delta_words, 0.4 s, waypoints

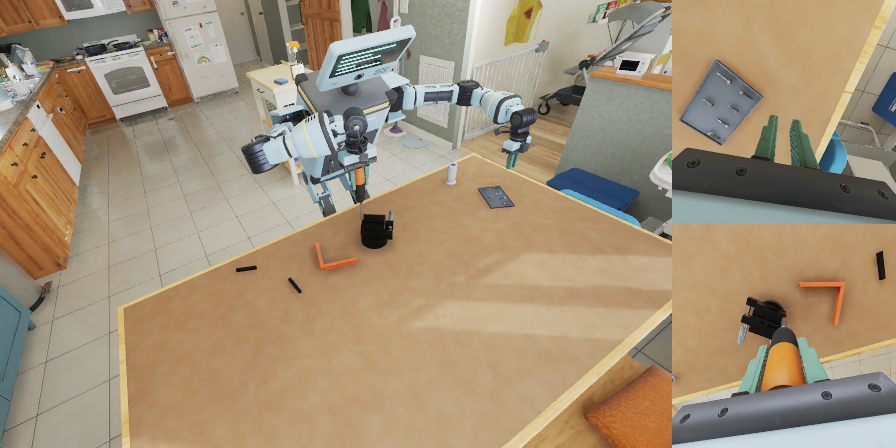R 16 577 910, 0 100 0, -91 0 -41, 36. L 671 763 1239, 0 100 0, 86 0 51, 17. Base. Camera 1617, -7 63 77, 99 11 0

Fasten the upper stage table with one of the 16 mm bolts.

R up 1 close 10 L left 22 down 14 near 24 cw 31
